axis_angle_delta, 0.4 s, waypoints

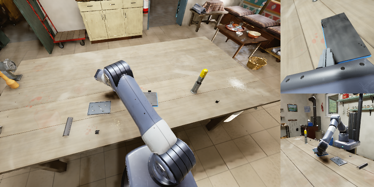R 570 67 32, -22 -76 -62, -97 26 2, 1. Base. Camera 15 135 689, 60 -16 -78, -25 -97 0

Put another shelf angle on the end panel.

position: -0.1 -0.1 -0.4; gripper: 0.0
